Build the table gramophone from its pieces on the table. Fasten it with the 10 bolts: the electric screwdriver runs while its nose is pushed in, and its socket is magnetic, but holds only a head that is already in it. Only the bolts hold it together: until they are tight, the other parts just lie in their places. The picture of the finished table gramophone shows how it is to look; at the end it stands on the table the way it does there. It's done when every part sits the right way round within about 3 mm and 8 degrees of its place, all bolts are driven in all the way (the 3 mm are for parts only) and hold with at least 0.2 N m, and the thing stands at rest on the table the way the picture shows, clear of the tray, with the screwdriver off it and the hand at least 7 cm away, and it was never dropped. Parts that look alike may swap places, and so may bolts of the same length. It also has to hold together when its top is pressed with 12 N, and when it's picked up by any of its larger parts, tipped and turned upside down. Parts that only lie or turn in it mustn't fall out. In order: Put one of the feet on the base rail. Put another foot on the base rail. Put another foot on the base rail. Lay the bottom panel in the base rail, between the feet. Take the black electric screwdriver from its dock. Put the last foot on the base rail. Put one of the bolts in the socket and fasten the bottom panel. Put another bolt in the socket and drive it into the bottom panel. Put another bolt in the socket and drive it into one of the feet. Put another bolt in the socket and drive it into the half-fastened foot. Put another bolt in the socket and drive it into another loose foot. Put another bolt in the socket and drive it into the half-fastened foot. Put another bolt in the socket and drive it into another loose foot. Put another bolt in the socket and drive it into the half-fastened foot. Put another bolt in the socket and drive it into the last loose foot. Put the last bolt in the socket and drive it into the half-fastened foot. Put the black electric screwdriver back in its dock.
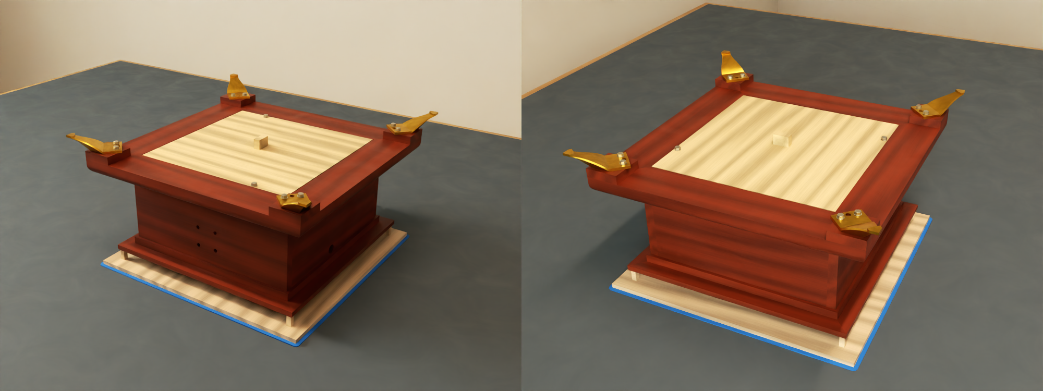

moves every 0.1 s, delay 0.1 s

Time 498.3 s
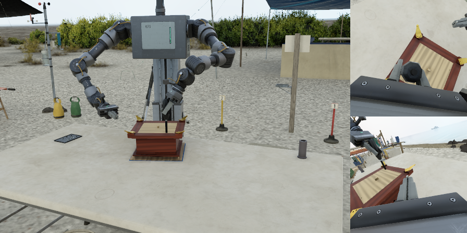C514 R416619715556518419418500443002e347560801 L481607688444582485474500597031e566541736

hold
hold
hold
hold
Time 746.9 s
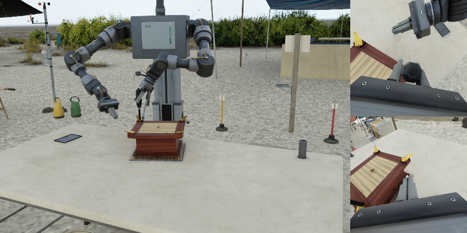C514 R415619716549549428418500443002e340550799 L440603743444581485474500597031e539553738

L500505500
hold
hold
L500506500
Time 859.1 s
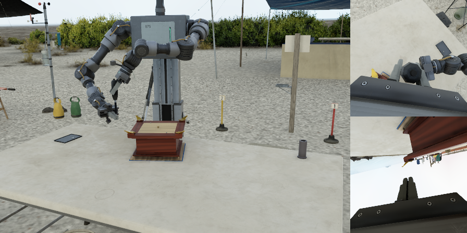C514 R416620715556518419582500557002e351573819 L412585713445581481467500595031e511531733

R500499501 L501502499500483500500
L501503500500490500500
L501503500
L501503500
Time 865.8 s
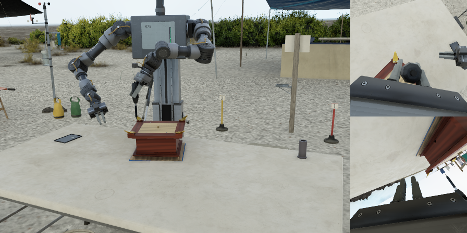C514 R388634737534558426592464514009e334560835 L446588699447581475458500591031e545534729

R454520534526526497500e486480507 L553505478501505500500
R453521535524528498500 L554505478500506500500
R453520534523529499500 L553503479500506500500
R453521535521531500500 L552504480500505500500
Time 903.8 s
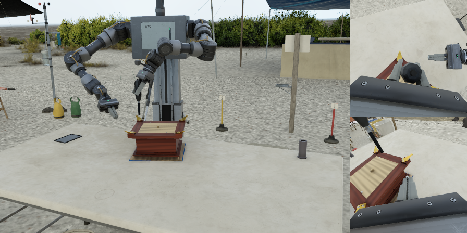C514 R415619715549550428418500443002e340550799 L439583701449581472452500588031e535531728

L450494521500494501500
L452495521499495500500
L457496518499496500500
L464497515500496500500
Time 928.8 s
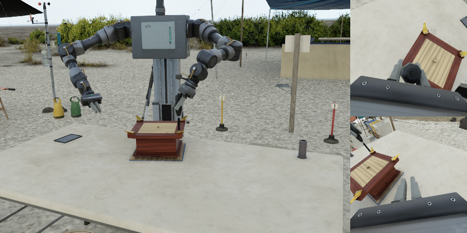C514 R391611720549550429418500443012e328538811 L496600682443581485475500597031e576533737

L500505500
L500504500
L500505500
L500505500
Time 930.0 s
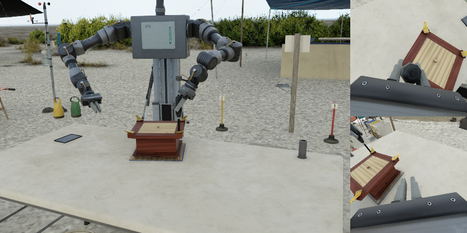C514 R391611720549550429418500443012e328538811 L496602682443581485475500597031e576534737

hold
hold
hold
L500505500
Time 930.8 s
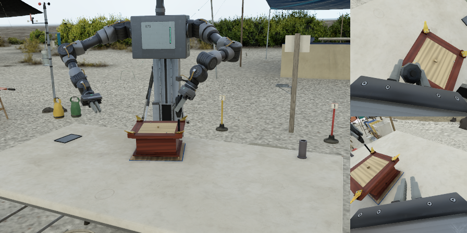C514 R391611720549550428418500443012e328538811 L496602682443581485475500597031e576534737

hold
L500505500
hold
hold
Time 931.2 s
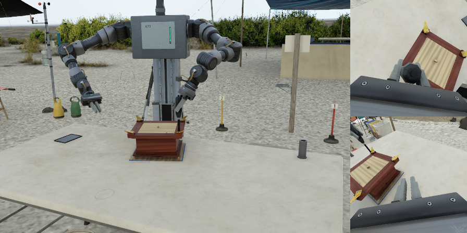C514 R391611720549550428418500443012e328538811 L496602682444581485474500597031e576534737

hold
L500505500
hold
hold
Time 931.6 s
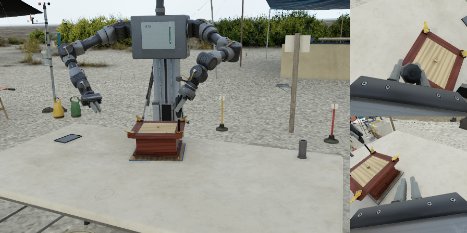C514 R391611720549550429418500443012e328538811 L496602682443581485475500597031e575534737

L500505500
hold
hold
hold
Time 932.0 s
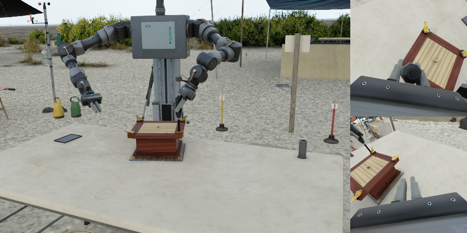C514 R391611720549550429418500443012e328538811 L496603682443581485475500597031e575534737

hold
hold
hold
hold
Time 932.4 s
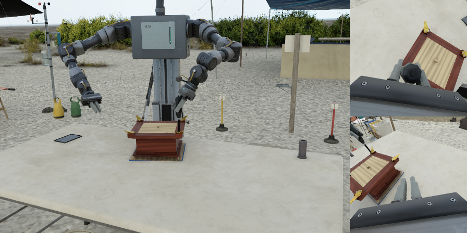C514 R391611720549550429418500443012e328538811 L496603682444581485475500597031e575534737

L500505500
hold
L500505500
hold
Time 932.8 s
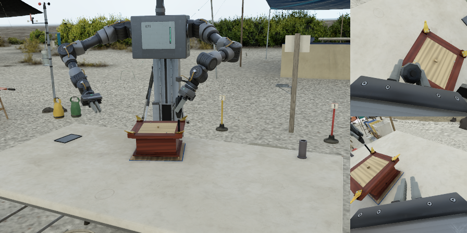C514 R391611720549550428418500443012e328538811 L496603682443581485475500597031e575534737

hold
hold
hold
hold
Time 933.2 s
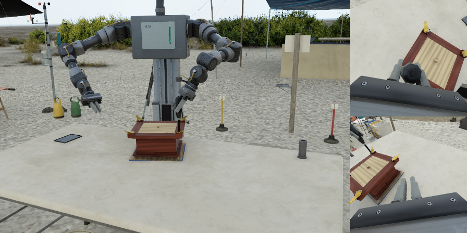C514 R391611720549550428418500443012e328538811 L496603682443581485475500597031e575534737

hold
hold
hold
hold
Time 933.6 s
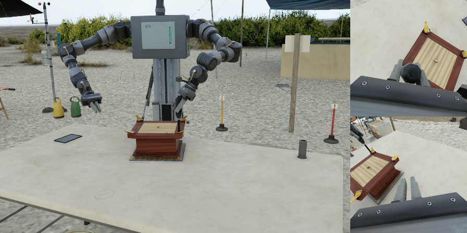C514 R391611720549550428418500443012e328538811 L496603682443581485474500597031e575534737

hold
hold
hold
L500501500
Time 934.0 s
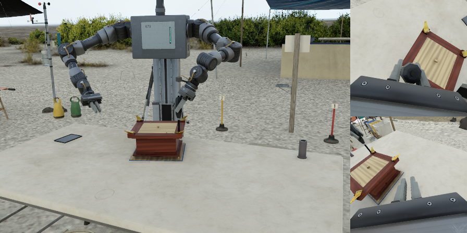C514 R391611720549550428418500443012e328538811 L496603682443581485474500597031e575534737

L500498500
L501496500e503495500
L501494500
L501490501
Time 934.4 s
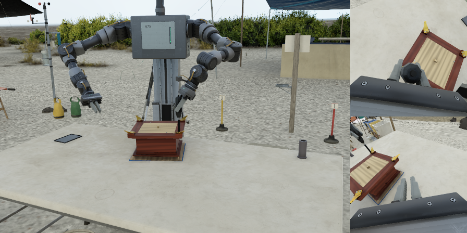C514 R391611720549550429418500443012e328538811 L496602682443581485475500597031e576533737

L500488501
L500492502
L499495501
hold
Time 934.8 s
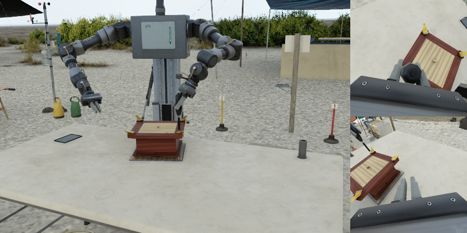C514 R391611720549550429418500443012e328538811 L496599682443581485475500597031e577532737

hold
hold
hold
hold
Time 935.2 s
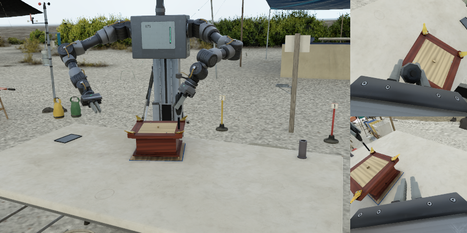C514 R391611720549550429418500443012e328538811 L496599682443581485475500597031e577532737

hold
hold
hold
hold
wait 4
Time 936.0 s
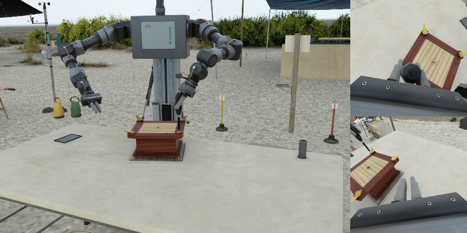C514 R391611720549550429418500443012e328538811 L496599682443581485475500597031e577532737

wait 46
L499496502
L498492505
L493485514500501500500
L488480525500502500500
L481477536500503500500
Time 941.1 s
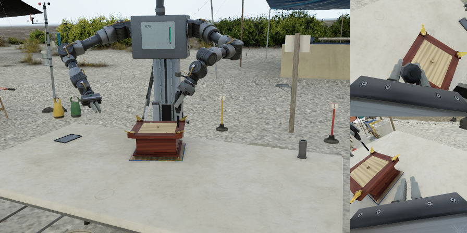C514 R391611720549550429418500443012e328538811 L495595685443581485475500597031e579530737

L477478544500504500500
L474479549500504499500
L473481551500504499500e498495497
L473481550501505500500
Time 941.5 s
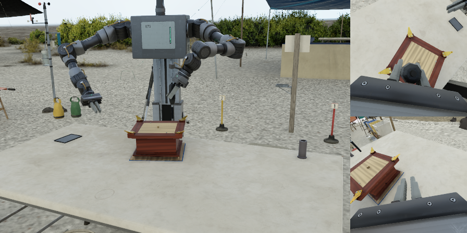C514 R391611720549550429418500443012e328538811 L486587703443581487480501598031e580529737

L473480551501505500500
L473479549500505500500
L473482550500504500500
L476490546501505500500
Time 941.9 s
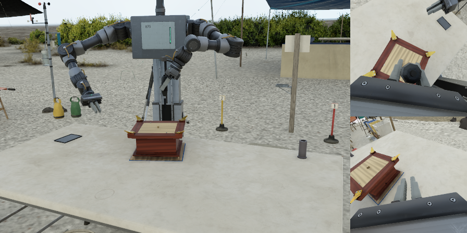C514 R391611720549550429418500443012e328538811 L475579722443582491486501599031e574527734

L481500539501505500500
L488509526500504500500
L494513514
L498511505500501500500
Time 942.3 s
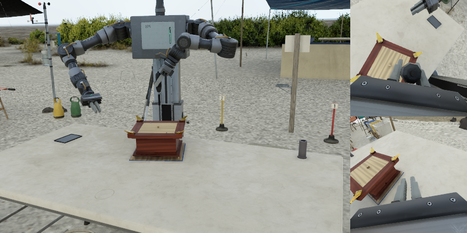C514 R391611720549550429418500443012e328538811 L469580736443582494491501600031e568531733

hold
hold
hold
hold
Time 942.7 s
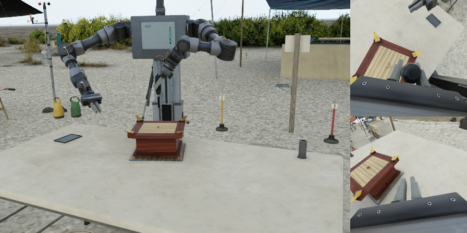C514 R391611720549550429418500443012e328538811 L468582737443582495492500600031e568532733

hold
hold
hold
R501500500 L501499500 B500500503
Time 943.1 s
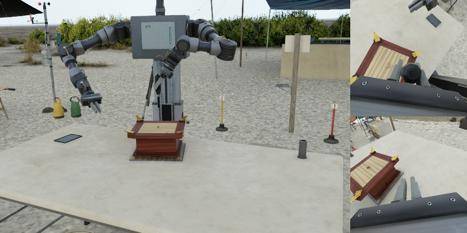C514 R391611720549550429418500443012e328538811 L468582737443582495492500600031e568532733

R503500498500499500500 L503499500 B500500508
R508500495500498500500 L507499500500499500500 B500500516
R513499492500497500500 L512500500500497500500 B500500523
R517499491500497500500 L515500500500496500500 B500500530
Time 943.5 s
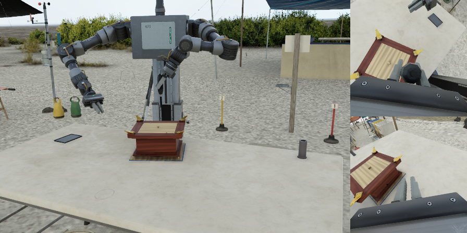C514 R399612715554550432422500438012e331538802 L475582736443582491486501599031e575532738

R518499491500497500500 L515499500500497500500 B500500537
R517499492500497500500 L514499501500497500500e513495505 B500500543
R516499493500497500500 L513499502500497500500 B500500548
R516499495500497500500 L512499503500497500500 B500500554
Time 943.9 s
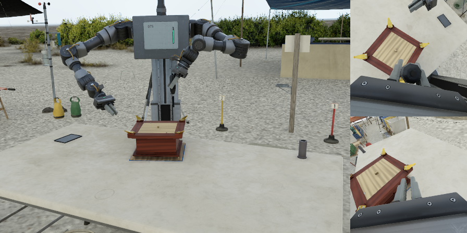C514 R423611703565550442433500426012e342540780 L495582737446582482469501595031e593530753

R515500496500497500500 L511499503500497500500 B500500560
R515500496500497501500 L512499503500497500500 B500500565
R514500497500497501500 L511499503500497500500 B500500569
R514499499499497500500 L510499504 B500500573
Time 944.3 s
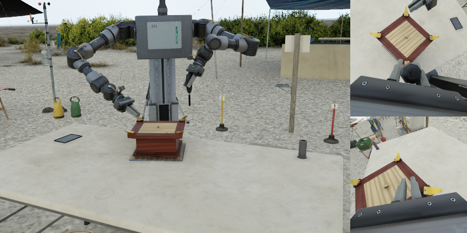C514 R458612694576550459452500412012e362541752 L520582744451582470448501585031e612530781

R511499500 L507499504500498500500 B500500576
R510499500500498500500 L506499505500498500500 B500500579
R509500501 L505499504500498500500 B500500582
R508499501500499500500e507498495 L505499504 B500500584
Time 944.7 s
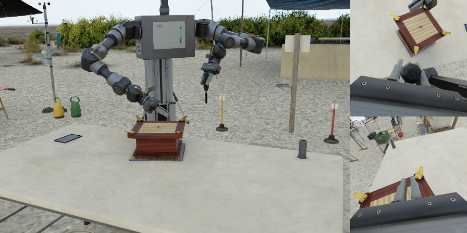C514 R499612694584550480477500403012e391541726 L545582759461582458427500569031e626530817

R506499502500499500500 L504499503500499500500 B500500585
R504499502 L503499503500499500500 B500500585
B500500584
B500500584
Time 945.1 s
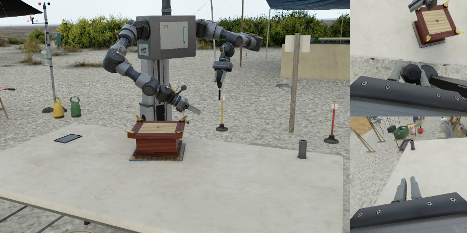C514 R539611705587550503503500400012e427541707 L567582780473582449412500547031e630530856

B500500583
R498500500 L498499500 B500500582
R497500499 L498499499 B500500578
R495500497500501500500 L498499497500501500500 B500500575
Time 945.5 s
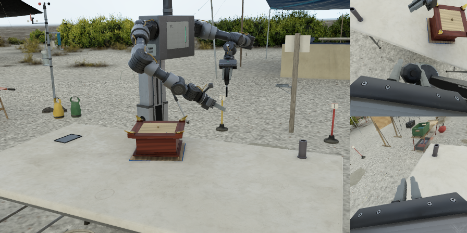C514 R572612724583550524527500404012e462541699 L581582803486582444403500524031e623530892

R494499496 L497499495 B500500572
R493499494500502500500 L497499494500502500500 B500500568
R492499493500502500500 L497499493500502500500 B500500562
R491500491500502500500 L497499492500502500500 B500500558
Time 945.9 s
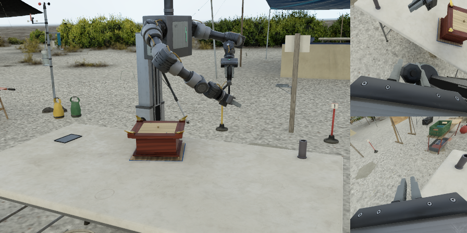C514 R593611743578550539545500411012e490540698 L587583823497582443400500506031e611530919

R491500490500502499500 L497499491500502500500 B500500553
R490500489500503499500 L497499490500503500500 B500500546
R489500487500503500500 L498498489500503500500 B500500540
R490500487500503500500 L498498488500503500500 B500500533
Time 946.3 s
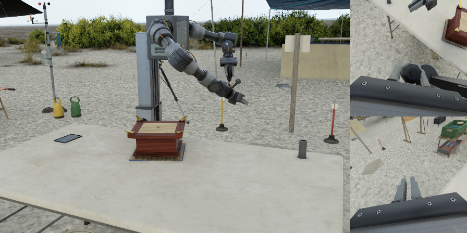C514 R603611756573550547554500416012e507540699 L589583835503582443400500495031e601531933

R490500486500503500500 L498499488500503499500 B500500528
R490500486500503500500 L498499487500503499500 B500500520
R489499485500503500500 L499499487500503500500 B500500513
R488500483500504500500 L498499486500504500500
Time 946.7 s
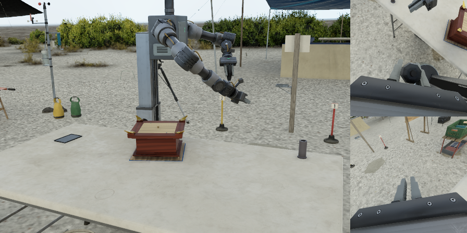C514 R605611759572550548556499417012e512539698 L590582837504582443400500493031e597531936

R488500483500504500500 L498499486500504500500 B504500497
R487500481500504500500 L497499484500504500500 B511500485
R485500478500505500500 L498499480500505500500 B520499472
R483502475501506500500 L500500477500506500500 B528499460
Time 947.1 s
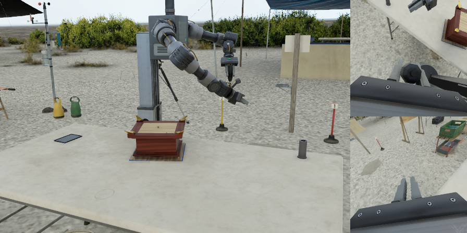C514 R600611746577550541547499412012e504537694 L591582825499582442400501503031e606532924

R481502475501506500500 L499500476501506500500 B536498450
R482502478500505500500 L497500479501505500500 B543498441
R481501482500505500500 L494500482500505500500 B548497433
R482500486500504500500 L493500485500504500500e501498485 B552496428
